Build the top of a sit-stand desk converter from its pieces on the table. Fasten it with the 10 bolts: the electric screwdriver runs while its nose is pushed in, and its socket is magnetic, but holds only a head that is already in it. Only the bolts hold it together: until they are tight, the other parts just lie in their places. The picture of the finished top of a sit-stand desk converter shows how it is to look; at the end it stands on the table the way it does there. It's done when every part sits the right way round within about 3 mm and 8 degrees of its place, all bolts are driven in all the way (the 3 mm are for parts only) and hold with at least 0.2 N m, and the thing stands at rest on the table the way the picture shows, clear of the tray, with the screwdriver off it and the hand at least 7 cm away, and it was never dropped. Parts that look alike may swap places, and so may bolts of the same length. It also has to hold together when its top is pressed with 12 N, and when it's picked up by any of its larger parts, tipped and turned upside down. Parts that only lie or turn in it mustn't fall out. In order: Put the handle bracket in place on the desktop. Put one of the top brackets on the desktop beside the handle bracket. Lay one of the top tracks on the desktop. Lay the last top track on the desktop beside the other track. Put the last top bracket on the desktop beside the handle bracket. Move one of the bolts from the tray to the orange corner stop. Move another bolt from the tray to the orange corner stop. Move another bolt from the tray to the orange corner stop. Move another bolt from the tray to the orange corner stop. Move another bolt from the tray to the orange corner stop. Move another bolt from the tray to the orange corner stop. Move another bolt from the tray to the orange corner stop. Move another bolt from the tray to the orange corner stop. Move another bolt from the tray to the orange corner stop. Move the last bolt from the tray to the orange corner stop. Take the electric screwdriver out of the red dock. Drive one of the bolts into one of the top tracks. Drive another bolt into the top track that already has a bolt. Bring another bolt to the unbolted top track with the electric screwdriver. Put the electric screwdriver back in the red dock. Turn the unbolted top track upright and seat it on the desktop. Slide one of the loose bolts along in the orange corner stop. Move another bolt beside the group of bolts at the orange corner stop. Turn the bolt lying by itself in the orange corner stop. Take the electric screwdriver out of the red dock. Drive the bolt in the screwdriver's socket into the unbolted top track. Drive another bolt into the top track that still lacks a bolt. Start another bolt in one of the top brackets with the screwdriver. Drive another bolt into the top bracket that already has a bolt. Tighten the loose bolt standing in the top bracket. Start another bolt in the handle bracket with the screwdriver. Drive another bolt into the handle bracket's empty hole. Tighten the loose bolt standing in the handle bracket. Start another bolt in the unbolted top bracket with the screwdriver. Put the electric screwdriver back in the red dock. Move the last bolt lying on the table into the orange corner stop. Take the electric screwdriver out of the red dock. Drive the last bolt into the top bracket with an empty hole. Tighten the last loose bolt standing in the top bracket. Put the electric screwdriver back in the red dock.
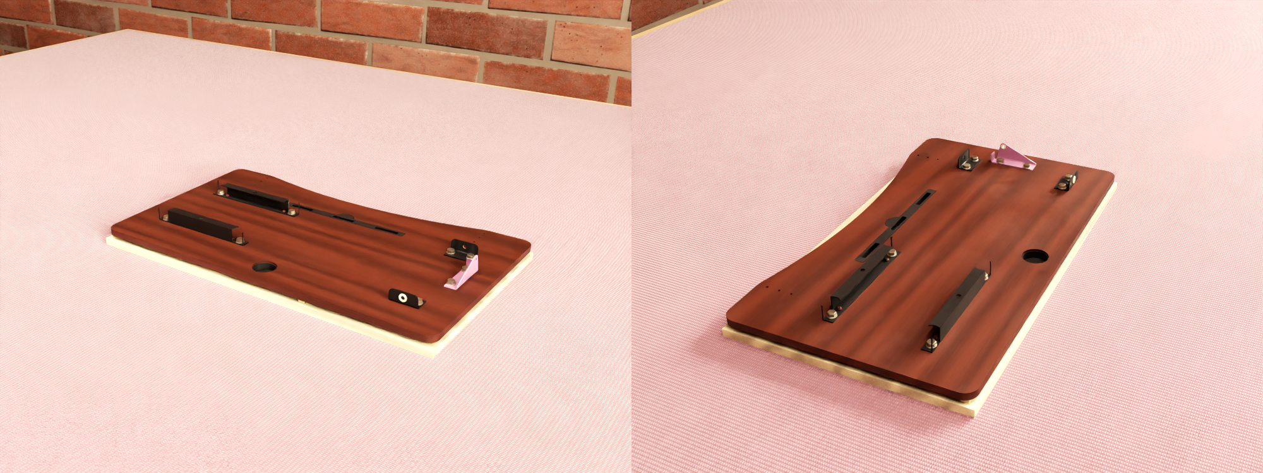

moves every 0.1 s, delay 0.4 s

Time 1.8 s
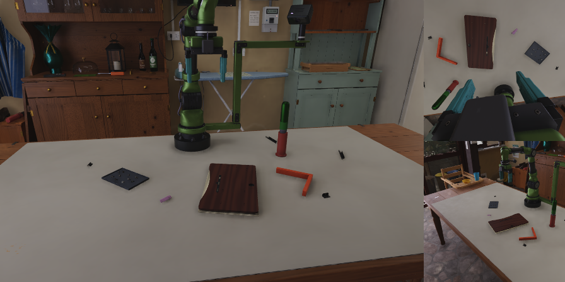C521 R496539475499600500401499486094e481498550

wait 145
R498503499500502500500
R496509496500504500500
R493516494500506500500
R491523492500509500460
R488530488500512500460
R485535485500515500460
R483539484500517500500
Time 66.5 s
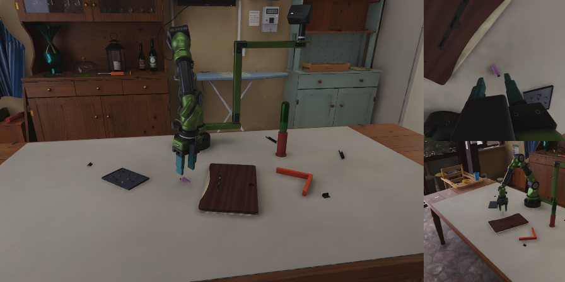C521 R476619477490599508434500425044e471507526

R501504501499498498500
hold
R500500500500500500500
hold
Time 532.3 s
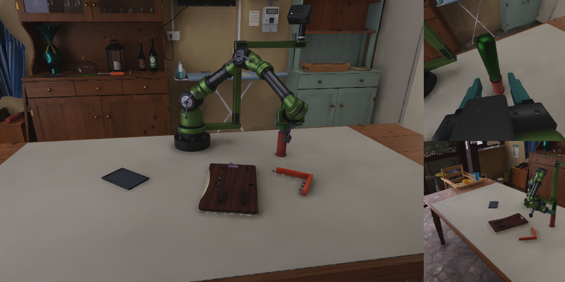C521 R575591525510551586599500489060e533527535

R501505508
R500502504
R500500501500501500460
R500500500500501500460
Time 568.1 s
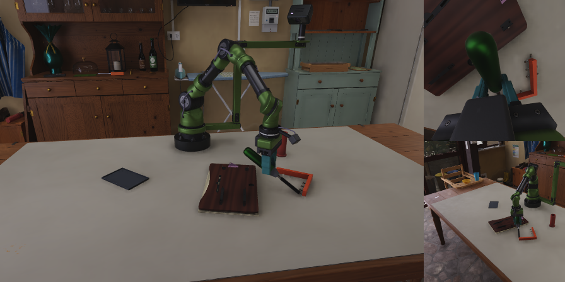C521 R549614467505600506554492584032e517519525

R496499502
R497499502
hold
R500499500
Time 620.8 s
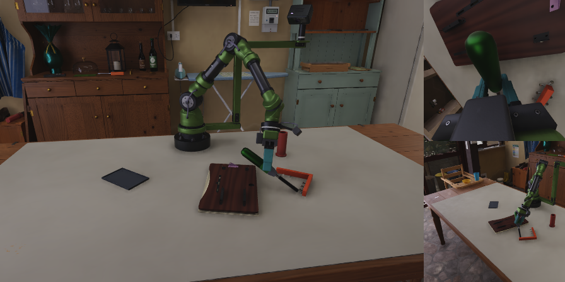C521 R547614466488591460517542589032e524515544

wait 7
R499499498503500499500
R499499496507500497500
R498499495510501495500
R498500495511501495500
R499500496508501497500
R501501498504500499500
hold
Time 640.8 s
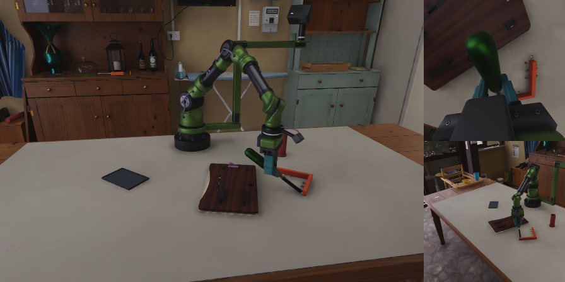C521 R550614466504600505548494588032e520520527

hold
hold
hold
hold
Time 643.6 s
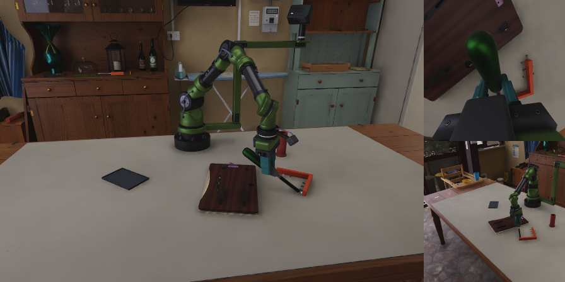C521 R548614468510599514555483582032e519521524

hold
hold
hold
hold
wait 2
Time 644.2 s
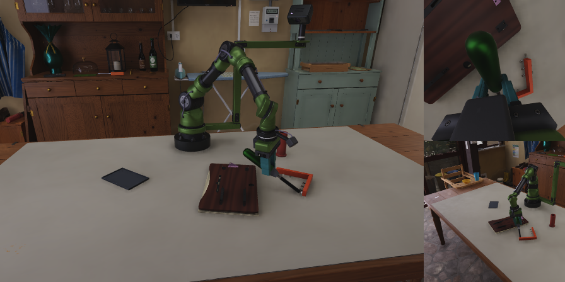C521 R549614468512598515555481581032e518521524

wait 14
R501500500
R502500499
R503500499
R503500499
R503500498
R503500498
R502499499
hold
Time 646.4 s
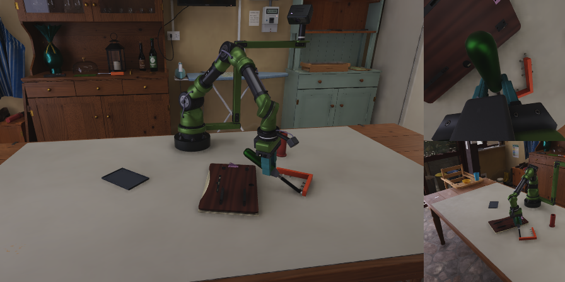C521 R549614467512598515555481581032e519522523

hold
R501498499
hold
R502498500
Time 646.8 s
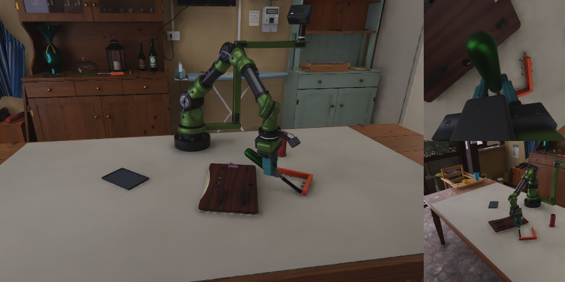C521 R550614467512598515555481581032e519522523

R501498500
R501497499
R501498499
R500499500
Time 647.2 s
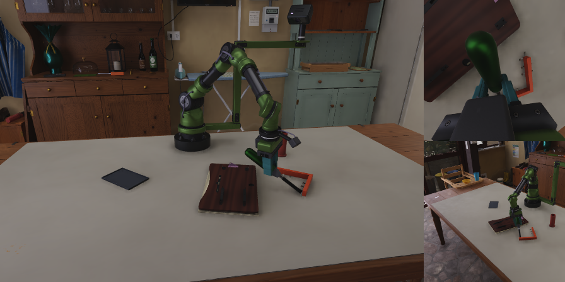C521 R550614467511598515555481581032e519523523

R499500501
R497500502
R495499502
R496499501
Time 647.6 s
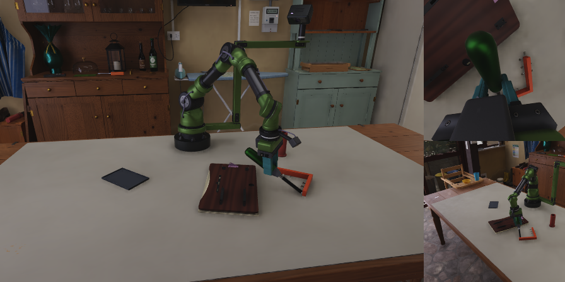C521 R550614467511598516555481581032e519523523

hold
hold
R499499500
hold
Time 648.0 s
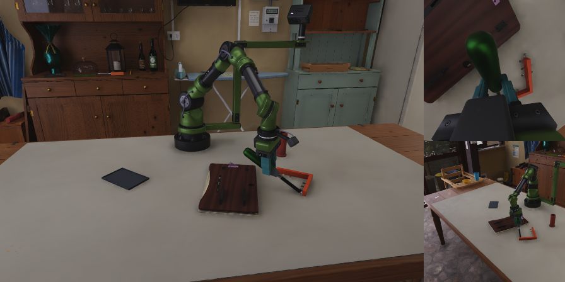C521 R549614468512598515555481581032e519521524

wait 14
R500499501498499501500
R500499501496498502500
R500499501497499502500
R500499500498499502500
R500500500498499501500
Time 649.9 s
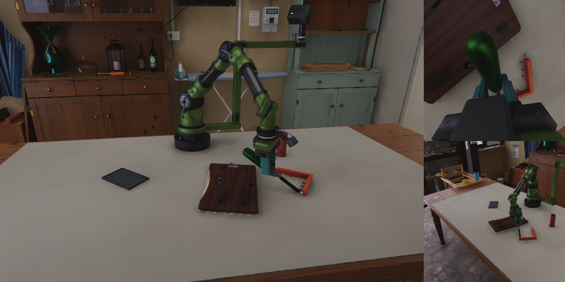C521 R548614468511598515555481581032e518521524

R501501500
hold
hold
hold
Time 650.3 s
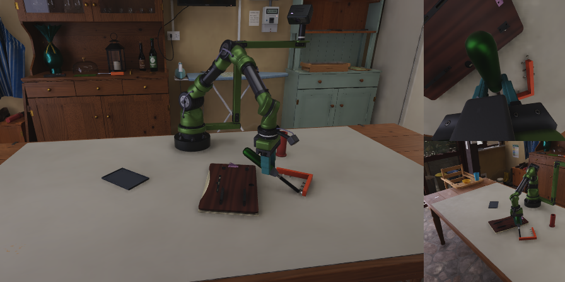C521 R549614468508599510554487583032e519520526

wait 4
R500497500
R500494500
R500493501
R500493503
R498495508501500500500
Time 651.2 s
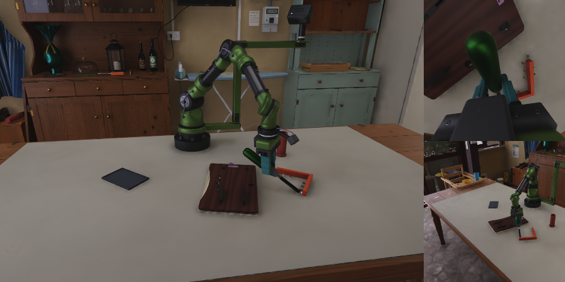C521 R549614468509599509554487583032e519520526

R496497512
R497498511501501500500
R499499508501501500500
hold
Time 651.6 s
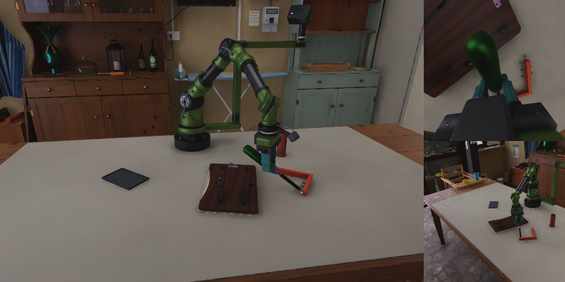C521 R549612469508599510554487583032e519519527

R500499501
hold
hold
hold
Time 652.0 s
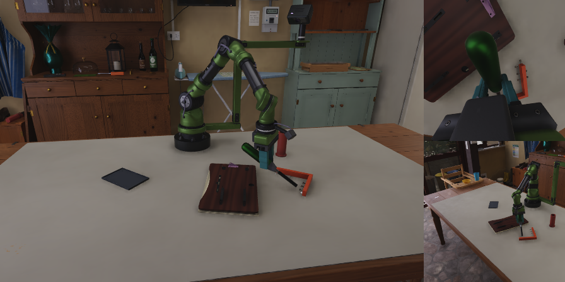C521 R548612473509599511554486583032e518517530

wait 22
R501502500
R502504499
R502505499
R501504499
R501503499
R501502499
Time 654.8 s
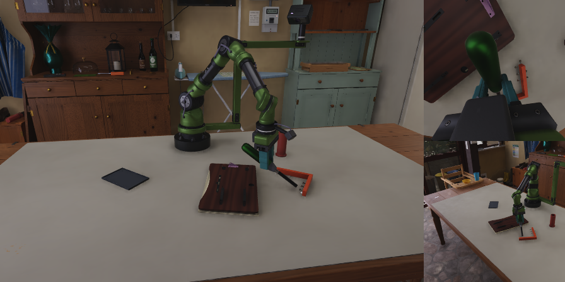C521 R548612473509599511554486583032e518517530

hold
R501500500
hold
hold
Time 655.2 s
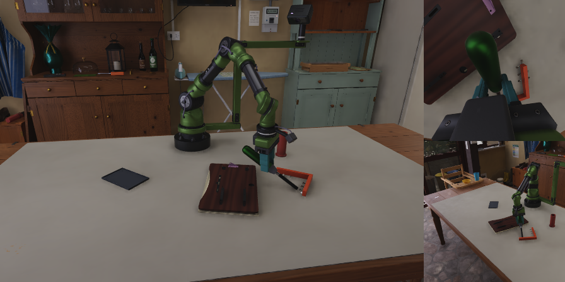C521 R549614473509599511554486583032e519518529

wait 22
R501500500
R502500499
R502499499
R502499499
R503500498
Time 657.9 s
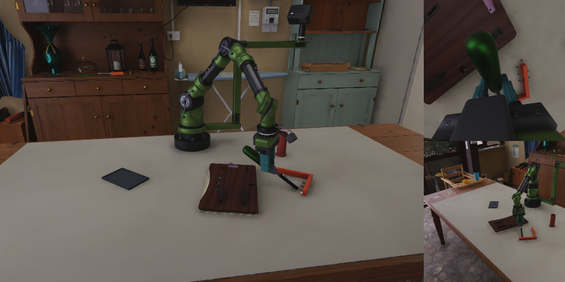C521 R549614473509599511554486583032e519518529

R503500498
R503500498
R503499498
R502499499
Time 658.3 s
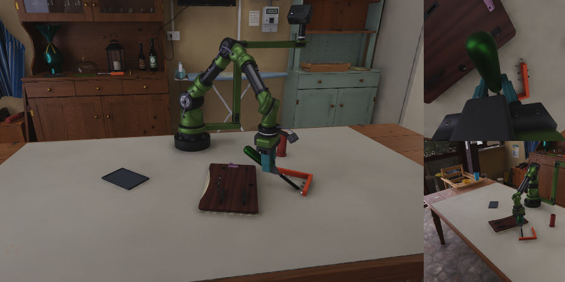C521 R550614472509599511554486583032e519519528

R501499500
R501498500
R501498499
R501498499
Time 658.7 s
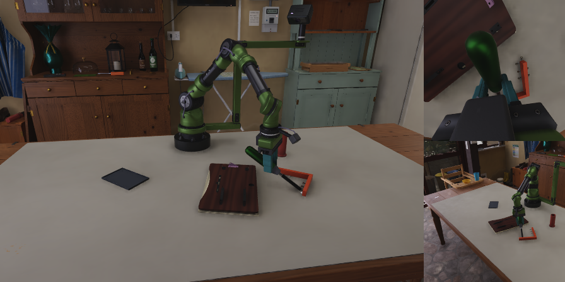C521 R551614471509599511554486583032e520519528

hold
R500498500
R500497500
R499498500
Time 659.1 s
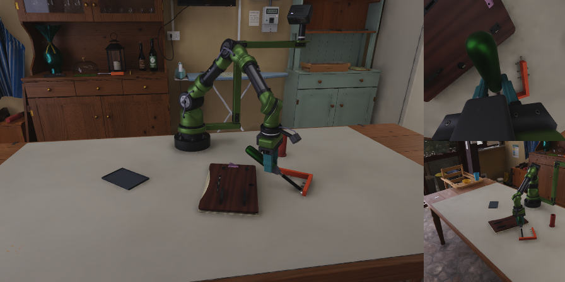C521 R551614471508599511554486583032e520520528

hold
R498501501
R497501502
R496500502
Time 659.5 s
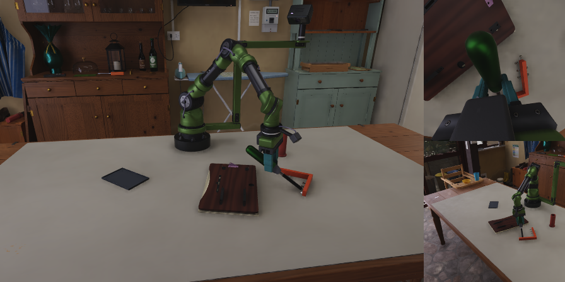C521 R551613471509599511554486583032e520519528

R496499502
hold
hold
hold
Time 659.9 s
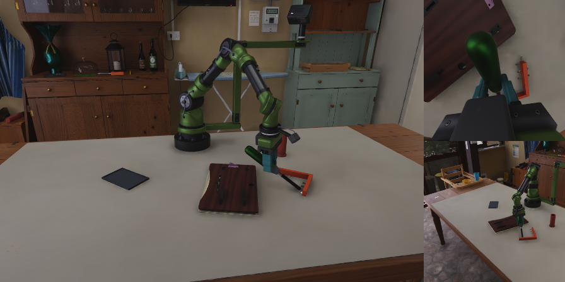C521 R550614472509599511554486583032e520519528

hold
hold
hold
hold
hold
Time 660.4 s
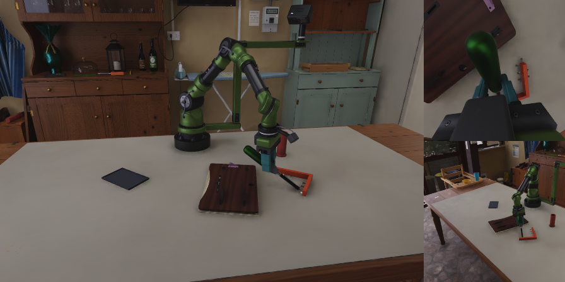C521 R550614472509599511554486583032e519518529

hold
hold
hold
hold
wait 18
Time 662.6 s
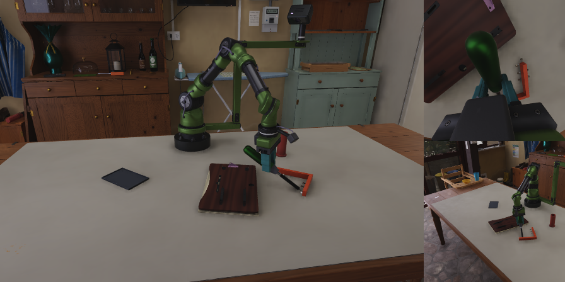C521 R550614472509599511554486583032e519518529

R498495501
R497491501
R495486499501498501500
R493483497502495503500
R491481494502492506500
R488480492503490508500
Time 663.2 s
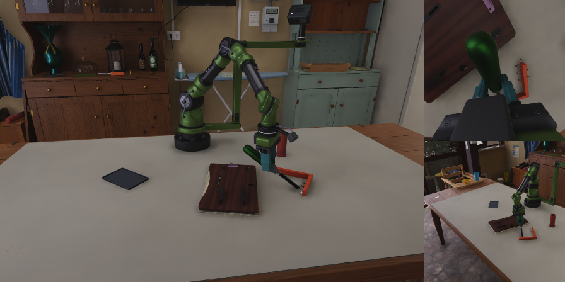C521 R549613473509599511554486583032e519518529

R485481490503488509500
R484483488503486510500
R483484487502486511500
R482485486502486511500
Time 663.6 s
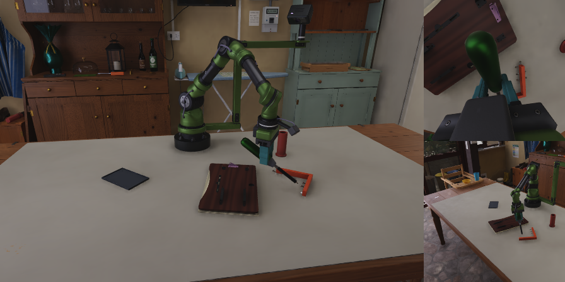C521 R546605471501599514547487587032e518517529

R482487485502486511500
R483489485501486511500
R483489485500486511500
R483489485499486511500
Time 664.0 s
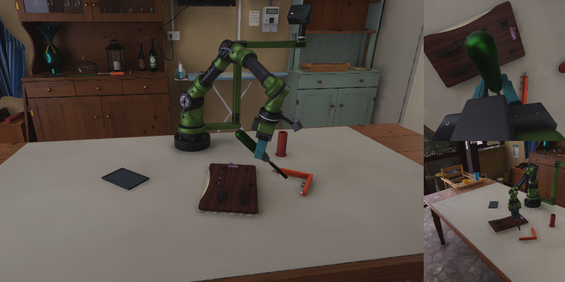C521 R538598466483597517530489595032e518520525

R483490485499486511500
R484491485499486511500
R484491484498486511500
R484492483497486511500
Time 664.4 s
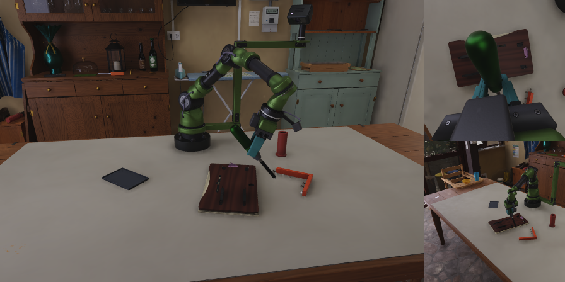C521 R531593459463592513511491599032e520524522

R483493483496486511500
R483494483496486511500
R484494483496486511500
R485495484495486511500
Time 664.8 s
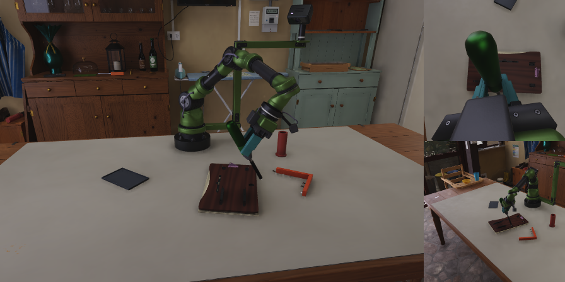C521 R523589452447585501490493599032e522526521

R485495484494486510500
R485496483494486510500
R485499483494486510500
R486500484493487509500
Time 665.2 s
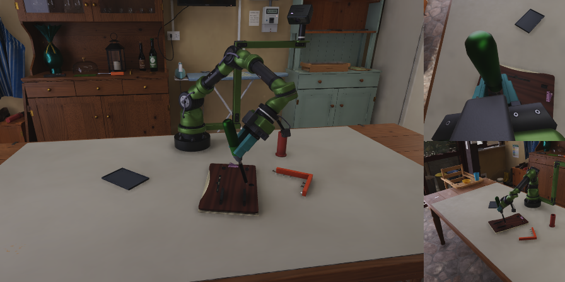C521 R516587445435574484470495595032e523526523

R489501486494488507500
R491503488495490506500
R492504491496493504500
R495506495497495503500
